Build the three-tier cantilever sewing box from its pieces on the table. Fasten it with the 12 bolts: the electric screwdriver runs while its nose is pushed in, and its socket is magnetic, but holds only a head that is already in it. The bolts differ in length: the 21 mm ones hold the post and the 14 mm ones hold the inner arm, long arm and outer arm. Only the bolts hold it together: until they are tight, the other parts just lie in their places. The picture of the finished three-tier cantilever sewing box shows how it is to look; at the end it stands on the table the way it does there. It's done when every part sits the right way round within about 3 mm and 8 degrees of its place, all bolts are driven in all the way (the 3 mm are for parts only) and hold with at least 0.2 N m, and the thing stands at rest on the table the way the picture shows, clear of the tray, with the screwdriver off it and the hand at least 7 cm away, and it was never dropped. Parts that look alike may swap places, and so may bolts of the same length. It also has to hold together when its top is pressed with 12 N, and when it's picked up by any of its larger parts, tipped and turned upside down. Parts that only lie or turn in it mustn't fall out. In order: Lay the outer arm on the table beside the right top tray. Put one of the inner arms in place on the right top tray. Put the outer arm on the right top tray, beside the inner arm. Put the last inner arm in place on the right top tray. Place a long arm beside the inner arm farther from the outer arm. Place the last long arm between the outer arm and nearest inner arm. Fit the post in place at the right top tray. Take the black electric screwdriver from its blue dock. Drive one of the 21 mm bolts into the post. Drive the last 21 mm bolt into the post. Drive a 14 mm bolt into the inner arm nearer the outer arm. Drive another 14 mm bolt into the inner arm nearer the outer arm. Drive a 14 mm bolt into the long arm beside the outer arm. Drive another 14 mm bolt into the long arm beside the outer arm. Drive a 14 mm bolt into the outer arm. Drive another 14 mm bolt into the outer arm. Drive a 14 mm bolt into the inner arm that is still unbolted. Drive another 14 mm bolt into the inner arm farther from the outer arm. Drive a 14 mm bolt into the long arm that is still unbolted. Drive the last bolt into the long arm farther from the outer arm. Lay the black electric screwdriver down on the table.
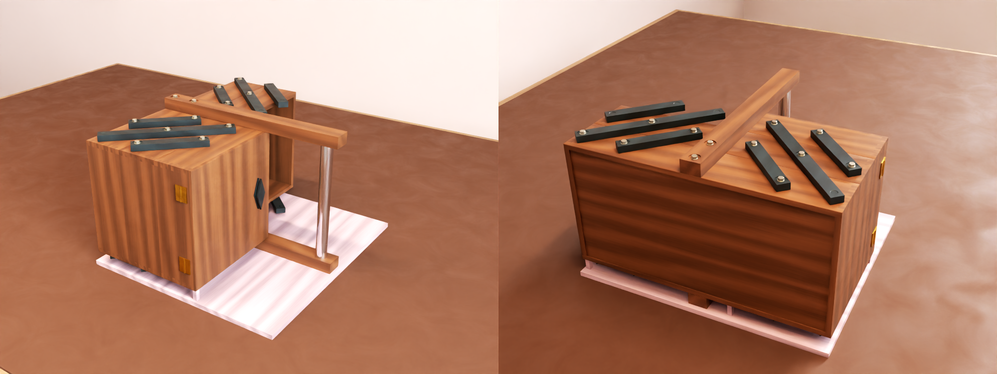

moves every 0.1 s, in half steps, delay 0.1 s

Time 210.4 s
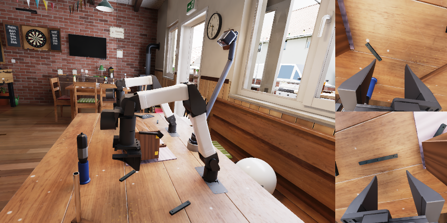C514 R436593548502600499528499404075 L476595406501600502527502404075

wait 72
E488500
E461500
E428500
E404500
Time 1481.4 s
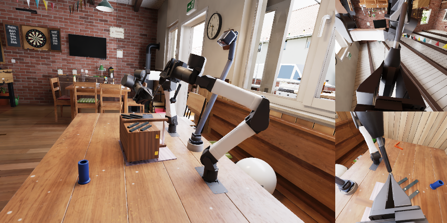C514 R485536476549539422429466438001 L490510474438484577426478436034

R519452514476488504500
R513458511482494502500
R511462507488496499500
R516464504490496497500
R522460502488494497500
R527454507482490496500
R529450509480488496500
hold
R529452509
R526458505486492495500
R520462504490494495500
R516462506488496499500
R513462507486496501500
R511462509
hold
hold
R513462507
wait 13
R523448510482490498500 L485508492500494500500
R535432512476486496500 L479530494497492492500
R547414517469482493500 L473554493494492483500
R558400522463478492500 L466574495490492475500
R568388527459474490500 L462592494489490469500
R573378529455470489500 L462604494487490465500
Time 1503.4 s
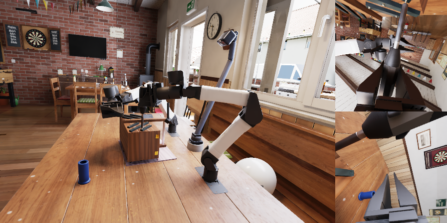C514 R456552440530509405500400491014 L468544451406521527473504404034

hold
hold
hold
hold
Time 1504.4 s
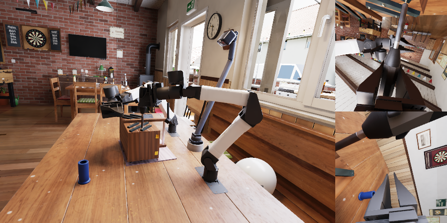C514 R456552440530509405500400491014 L468545451406521527473504404034

L492456501502500516500
L494464499501500512500
L492470499501500512500
L490466501501500514500
L488460501502500516500
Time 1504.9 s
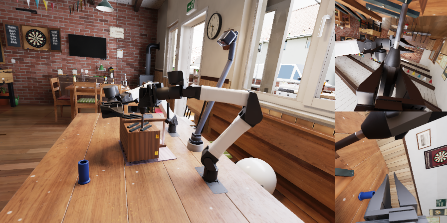C514 R456552440530509405500400491014 L468545451406522527473504404034

L488458503504500517500
L488458503509500515500
hold
L487458505
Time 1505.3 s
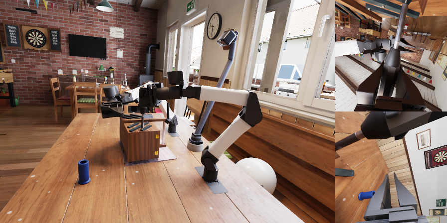C514 R456552440530509405500400491014 L468545451406522527473504404034

L487458505504500517500
L488458503502500518500
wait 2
L488458501504500517500
L490462503507500515500
L498478500505500509500
L506500499502500498500
L508532497499500488500
L511566495496500476500
L519594492494498463500
L525618490490498455500
L527624491491498453500
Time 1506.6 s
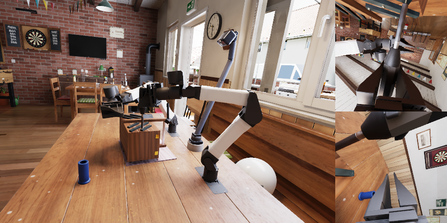C514 R456552440530509405500400491014 L467546451406523527473504404034

L527624491491500453500
L529622493
hold
hold
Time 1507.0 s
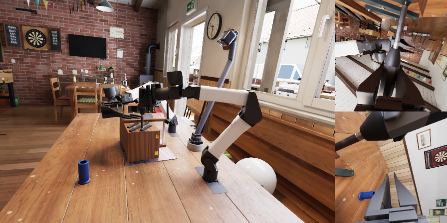C514 R456552440530509405500400491014 L467547451407524527473504404034

L529620493
hold
hold
hold
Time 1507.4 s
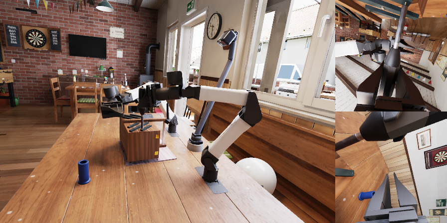C514 R456552440530509405500400491014 L467547451407524527473504404034

L529618493490500455500
hold
hold
L529618493
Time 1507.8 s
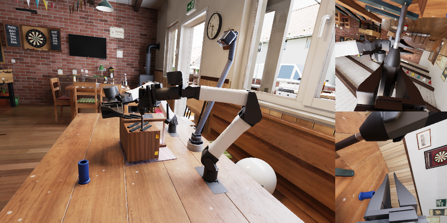C514 R456552440530509405500400491014 L467547451407524527473504404034

hold
hold
L529616493
L527610495490500459500
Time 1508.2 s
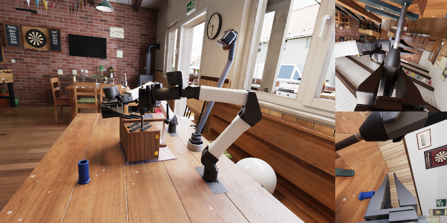C514 R456552440530509405500400491014 L467547451407524527473504404034

L525604494492500461500
L524602496
hold
hold
